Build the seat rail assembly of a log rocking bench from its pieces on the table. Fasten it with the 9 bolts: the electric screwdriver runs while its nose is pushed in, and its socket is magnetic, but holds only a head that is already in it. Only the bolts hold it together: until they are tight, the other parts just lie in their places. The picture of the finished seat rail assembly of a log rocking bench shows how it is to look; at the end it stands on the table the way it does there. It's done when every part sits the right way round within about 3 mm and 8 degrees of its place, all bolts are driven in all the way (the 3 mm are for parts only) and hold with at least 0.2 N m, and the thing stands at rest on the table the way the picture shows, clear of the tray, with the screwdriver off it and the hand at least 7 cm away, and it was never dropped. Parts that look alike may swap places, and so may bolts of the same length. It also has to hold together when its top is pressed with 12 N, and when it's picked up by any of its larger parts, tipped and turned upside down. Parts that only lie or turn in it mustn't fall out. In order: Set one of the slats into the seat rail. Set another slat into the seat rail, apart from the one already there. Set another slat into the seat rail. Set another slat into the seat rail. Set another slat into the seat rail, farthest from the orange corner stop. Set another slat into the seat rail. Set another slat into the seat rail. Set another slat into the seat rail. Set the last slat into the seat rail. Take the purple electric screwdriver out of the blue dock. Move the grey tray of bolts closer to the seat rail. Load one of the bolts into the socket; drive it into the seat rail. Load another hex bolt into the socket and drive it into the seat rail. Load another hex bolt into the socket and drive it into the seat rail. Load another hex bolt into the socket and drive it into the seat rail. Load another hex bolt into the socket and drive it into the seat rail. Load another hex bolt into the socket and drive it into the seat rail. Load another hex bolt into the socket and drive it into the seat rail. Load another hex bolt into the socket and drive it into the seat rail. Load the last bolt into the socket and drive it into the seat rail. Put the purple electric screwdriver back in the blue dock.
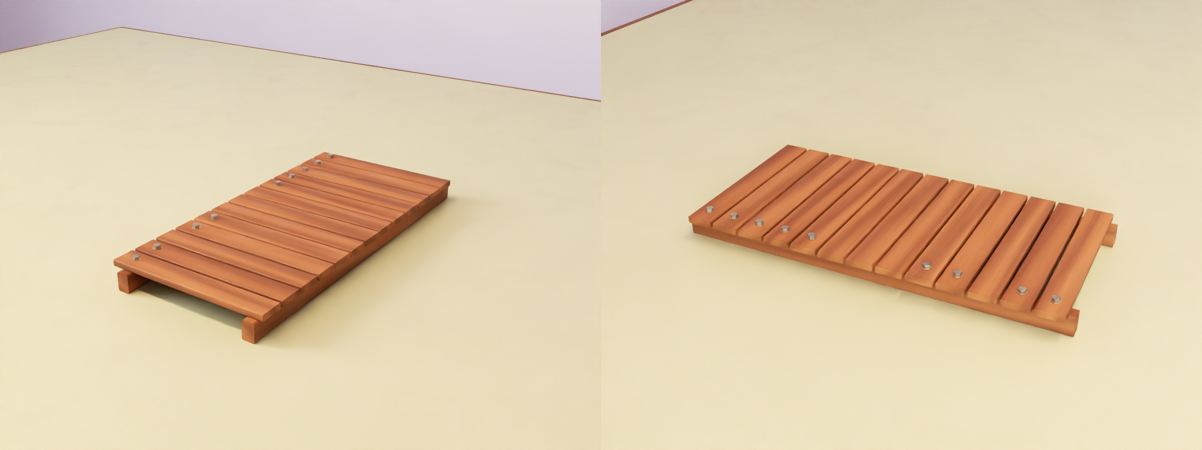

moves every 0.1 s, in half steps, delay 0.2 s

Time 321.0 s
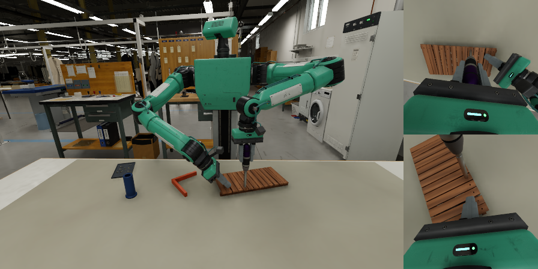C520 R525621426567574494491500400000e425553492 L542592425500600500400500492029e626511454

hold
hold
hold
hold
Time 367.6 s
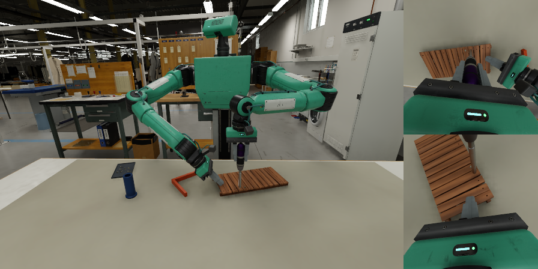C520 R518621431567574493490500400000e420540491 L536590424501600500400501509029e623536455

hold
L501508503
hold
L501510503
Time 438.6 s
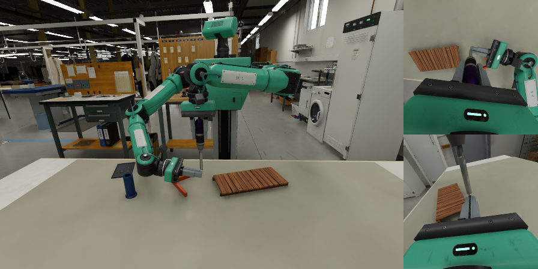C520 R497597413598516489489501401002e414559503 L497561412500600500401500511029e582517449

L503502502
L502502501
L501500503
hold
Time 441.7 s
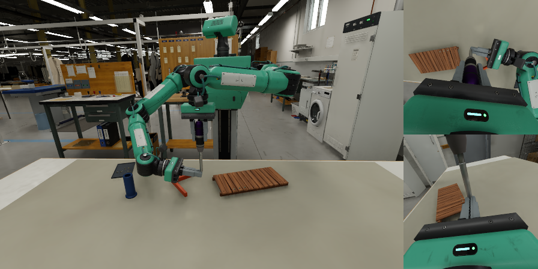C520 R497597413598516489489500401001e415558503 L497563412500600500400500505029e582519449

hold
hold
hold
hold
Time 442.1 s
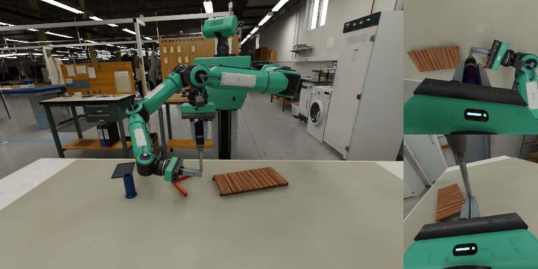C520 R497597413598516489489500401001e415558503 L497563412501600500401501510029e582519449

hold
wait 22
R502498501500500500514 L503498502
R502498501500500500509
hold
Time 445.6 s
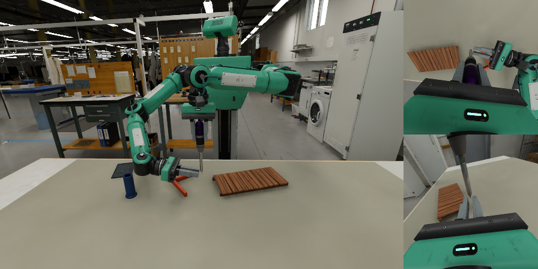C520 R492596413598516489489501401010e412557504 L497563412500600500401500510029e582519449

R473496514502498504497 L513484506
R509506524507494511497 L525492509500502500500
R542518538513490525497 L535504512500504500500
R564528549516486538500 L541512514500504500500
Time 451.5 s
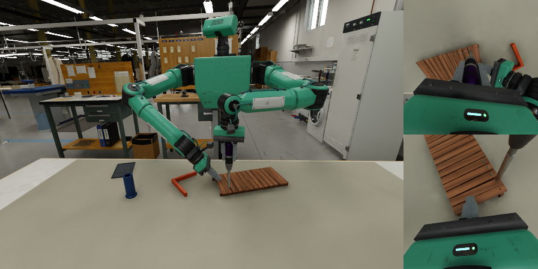C520 R516621440567574494491499400000e416531491 L524588421500600500403500525029e612533452

L503500502
L503500502
L503500502
hold
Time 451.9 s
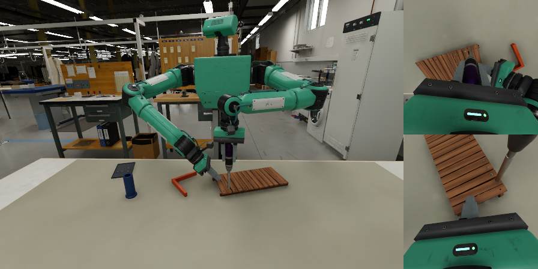C520 R516621440567574494491499400000e416531491 L524589421500600500403500525029e612534452

hold
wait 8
L501500503
L499506502
L500510500
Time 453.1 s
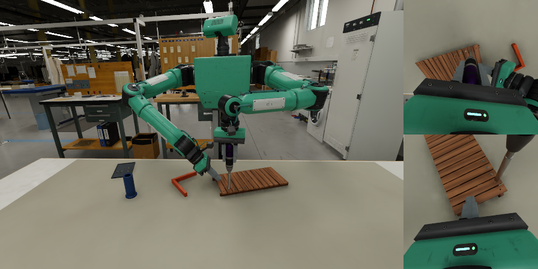C520 R516621440567574494491499400000e416531491 L524589422500600499403500525029e613534452

L502510501
L502512501
hold
hold
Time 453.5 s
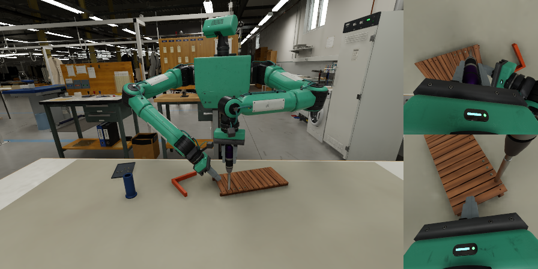C520 R516621440567574494491499400000e416531491 L524591422500600499403500525029e612535452

L502508501
L502510501
hold
hold
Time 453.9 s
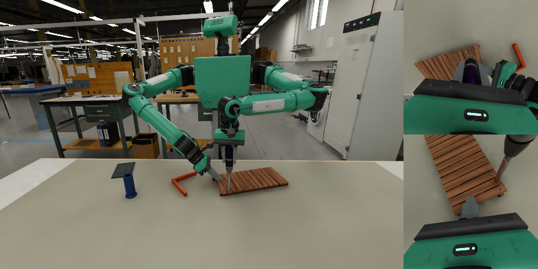C520 R516621440567574494491499400000e416531491 L524591422500600500403500525029e612535452

hold
L502510501
hold
hold
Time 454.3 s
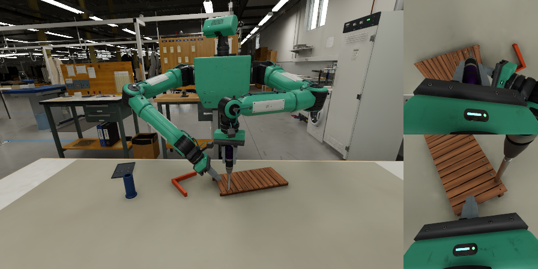C520 R516621440567574494491499400000e416531491 L524591422500600500403500525029e612535452

L502510501
hold
L502510501
hold
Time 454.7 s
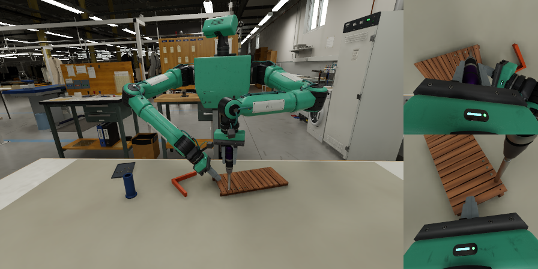C520 R516621440567574493491499400000e416531491 L524592422500600500403500525029e612535452

L502510501
hold
L502510501
hold
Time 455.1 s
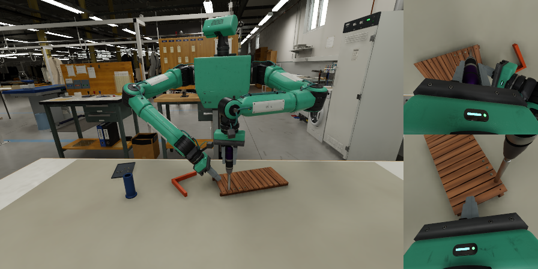C520 R516621440567574493491499400000e416531491 L524592422500600500403500525029e612535452

L502510501
hold
L502512501
hold
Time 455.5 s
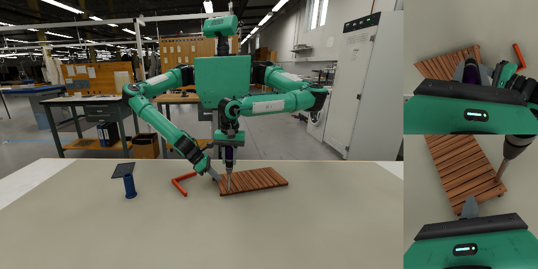C520 R516621440567574493491499400000e416531491 L524592421500600500403500525029e612535452

L502510501
hold
L502510501
hold
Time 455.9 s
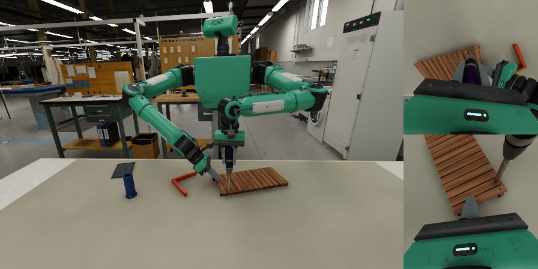C520 R516621440567574493491499400000e416531491 L524592421500600500403500525029e612535452

L502510501500500500500
hold
L502510501
hold
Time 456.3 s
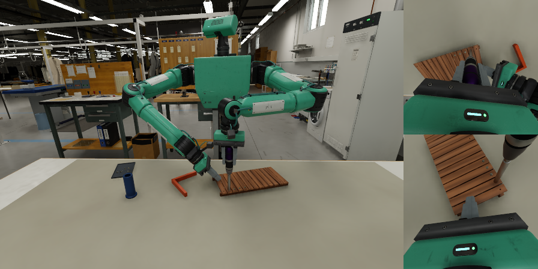C520 R516621440567574494491499400000e416531491 L524592421500600500403500526029e612535452

L502512501
hold
hold
L502510501
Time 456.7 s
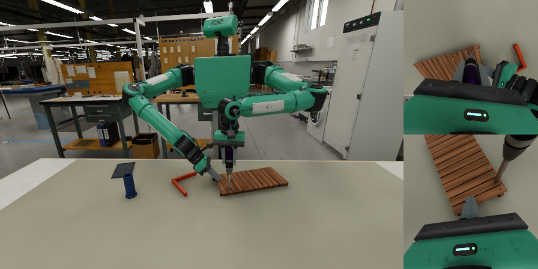C520 R516621440567574493491499400000e416531491 L524592421500600500403500526029e612536452

hold
hold
hold
hold
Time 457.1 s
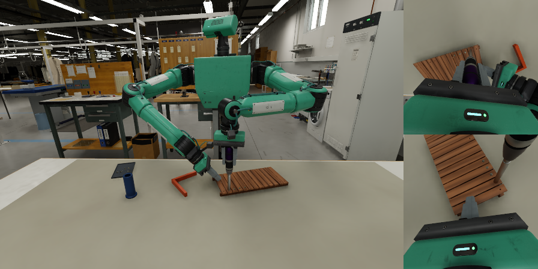C520 R516621440567574493491499400000e416531491 L524592421500600500403500525029e612536452

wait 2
Le459682555
hold
L506508501e480614539
L507500500e507520511
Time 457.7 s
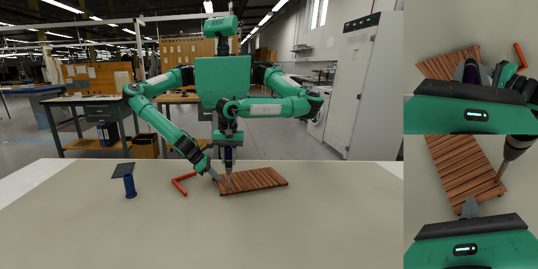C520 R516621440567574493491499400000e416532491 L523592422503600498404503527029e607554457

L502494501e507482493
L502494501
L502490501
L501480503e499486494
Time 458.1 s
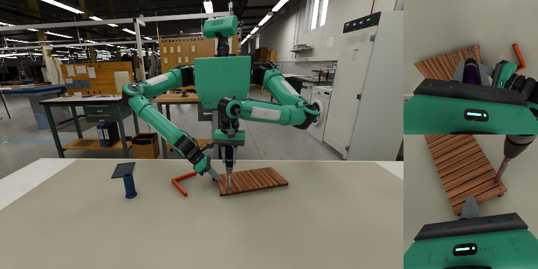C520 R516621440567574494491499400000e416532491 L524591421500600500403500525029e608555458

L501466503
L501464503e500470488
L501478503
hold
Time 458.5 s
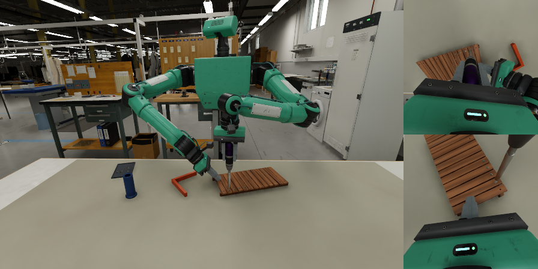C520 R516621440567574494491499400000e416531491 L524586422500600500403500525029e609551456

hold
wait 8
L502496501
R500498504 L502488501e500486496
R497486505 L501480503e503474492
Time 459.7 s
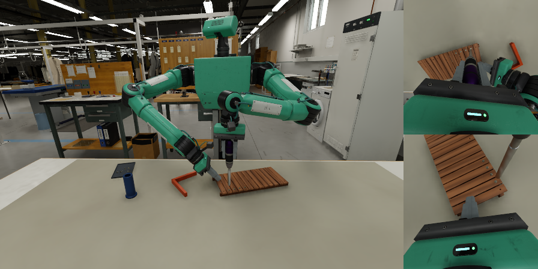C520 R516621440567574494491499400000e416531491 L524585422500600500403500525029e609550456

R492466505 L501472503e502468489
R485448505502502501500 L501468503
R469438509505506503500 L501464503e498474492
R448438515509512508510 L501462503e502462489
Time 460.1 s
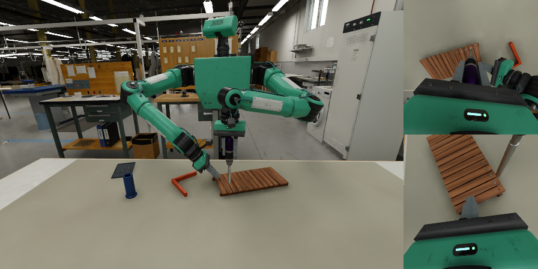C520 R515615440566575494491500400000e414526492 L524581421500600500403500525029e610545454

R426456525513516510500 L502458501e503450488
R407478532516520512500 L502454501e503448488
R397492537517522515500 L501452503
R394498538518526516500 L501452503
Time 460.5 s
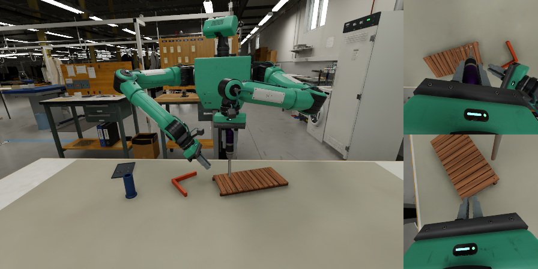C520 R500606445560579493479507403010e405512498 L525573421500600500403500525029e611535452

R395498536520528517500e455472550 L501454503e497462493
R396500534521530520500e448496557 L501460503e500452493
R393504535521534520500e445512565 L502464501
R395504536519536519500e446520568 L501470503e495478497
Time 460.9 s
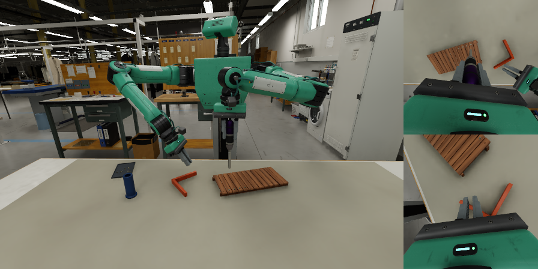C520 R477606452549587493458517411010e395506509 L525564422500600500403500525029e611527451

R395502536518538521500e448526572 L502474501e497476498
R397500537517540522500e457524570 L502478501
R396502539517542522500 L503488502e498488499
R398498535515540521500e469508561
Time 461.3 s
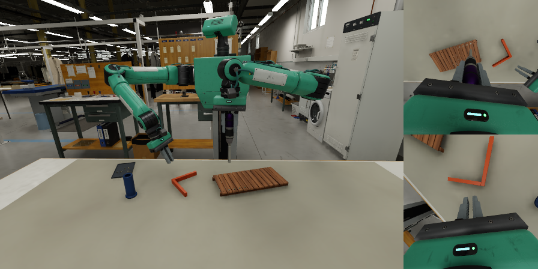C520 R455607459534594494433519429010e383510525 L524559422500600500403500525029e611523450

R395496533513540520500
R394506538513542520500
R395500533510540518500
R396500534509540520500e481516561
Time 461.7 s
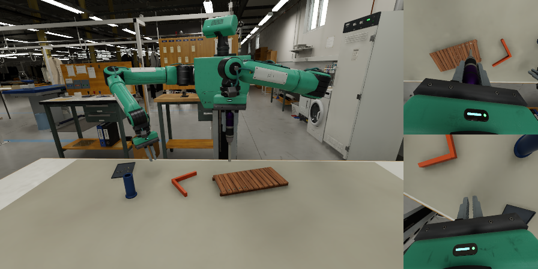C520 R432607467518598496412515454010e377510539 L524558422500600500403500525029e611522450

R395500536507538519500 Le498498499
R400504537507534516500
R414516532506528513500
R434534527504524512500
